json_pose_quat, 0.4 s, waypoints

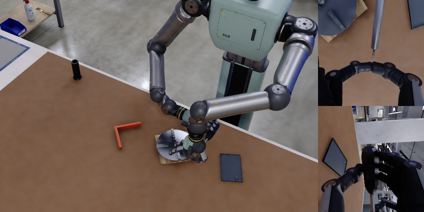R 384 29 134, 8 100 0, -2 0 100, 23, tips 0 -21 145, 23 20 146, 0 19 146, -23 18 146. L 579 24 132, 0 1 -100, 3 100 1, 0, tips 0 8 128, 23 -95 135, 0 -4 130, -23 -94 136. Base. Camera 1499 333 1477, -61 -32 -73, -48 88 2
{"right": {"position": [0.384, 0.029, 0.134], "rotation": [0.039, 0.021, 0.706, 0.706], "gripper": 0.023, "thumb": [0.000, -0.021, 0.145], "index": [0.023, 0.020, 0.146], "middle": [0.000, 0.019, 0.146], "ring": [-0.023, 0.018, 0.146]}, "left": {"position": [0.579, 0.024, 0.132], "rotation": [0.001, 0.014, 1.000, 0.004], "gripper": 0.000, "thumb": [0.000, 0.008, 0.128], "index": [0.023, -0.095, 0.135], "middle": [0.000, -0.004, 0.130], "ring": [-0.023, -0.094, 0.136]}, "base": [0.000, 0.000, 0.000]}

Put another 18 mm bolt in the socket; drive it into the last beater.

{"right": {"position": [0.371, 0.002, 0.188], "rotation": [-0.112, 0.181, 0.682, 0.699], "gripper": 0.008, "thumb": [0.000, 0.007, 0.132], "index": [0.023, 0.005, 0.141], "middle": [0.000, 0.005, 0.141], "ring": [-0.023, 0.004, 0.141]}, "left": {"position": [0.594, 0.098, 0.160], "rotation": [0.001, 0.019, 1.000, 0.004], "gripper": 0.012, "thumb": [0.000, 0.016, 0.129], "index": [0.023, -0.102, 0.129], "middle": [0.000, -0.014, 0.131], "ring": [-0.023, -0.102, 0.130]}}
